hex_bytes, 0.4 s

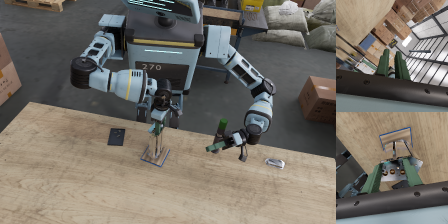R 30 818 798, 1 100 2, -39 2 -92, 46. L 235 796 664, -93 10 -36, 10 -86 -50, 13. Base. Camera 1007, 5 67 74, 100 -8 0

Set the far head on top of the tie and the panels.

81E80181D800800800AA9800800800800800800E2B800800800
